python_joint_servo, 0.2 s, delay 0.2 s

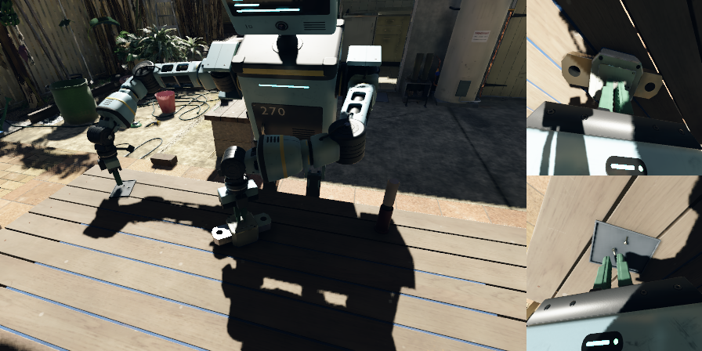R joints 80 91 -84 84 -86 62 -149, 348 -651 34, 0 0 -100, 62 78 0, 11. L joints 102 1 -95 76 -100 83 -64, 479 -63 75, -2 0 -100, -63 78 1, 7. Torso joints 427. Base. Camera 1108 221 690, -79 -26 -55, -28 96 -4
right.servo_j([1.392, 1.581, -1.465, 1.461, -1.507, 1.077, -2.597])
right.gripper.move(0.011)
left.servo_j([1.789, 0.010, -1.652, 1.323, -1.741, 1.447, -1.125])
left.gripper.move(0.007)
torso.move(0.427)
base.move(0.000, 0.000, 0.000)

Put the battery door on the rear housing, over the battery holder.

left.servo_j([1.786, 0.011, -1.654, 1.322, -1.742, 1.445, -1.127])
left.gripper.move(0.000)
